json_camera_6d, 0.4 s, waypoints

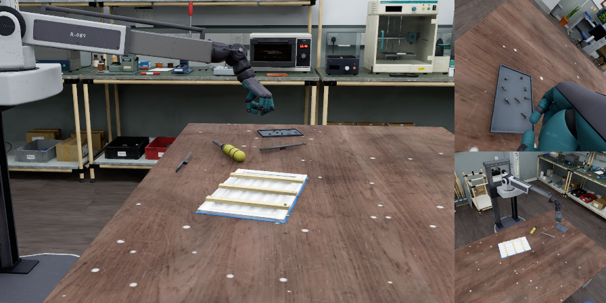R 111 -126 1777, -13 97 21, 92 20 -33, 0, tips 18 34 103, 18 61 105, 6 35 86, -9 31 78, -18 32 69. Base. Camera 1165, 0 -97 -26
{"arm": {"position": [0.111, -0.126, 1.777], "rotation": [0.362, -0.152, 0.920, 0.922, 0.201, -0.329], "gripper": 0.000, "thumb": [0.018, 0.034, 0.103], "index": [0.018, 0.061, 0.105], "middle": [0.006, 0.035, 0.086], "ring": [-0.009, 0.031, 0.078], "little": [-0.018, 0.032, 0.069]}, "base": [0.000, 0.000, 0.000]}

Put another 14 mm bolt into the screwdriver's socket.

{"arm": {"position": [0.134, -0.095, 1.732], "rotation": [0.452, -0.133, 0.882, 0.879, 0.236, -0.415], "gripper": 0.000, "thumb": [0.018, 0.034, 0.103], "index": [0.018, 0.061, 0.105], "middle": [0.006, 0.036, 0.086], "ring": [-0.009, 0.031, 0.077], "little": [-0.018, 0.032, 0.069]}, "base": [0.000, 0.000, 0.000]}
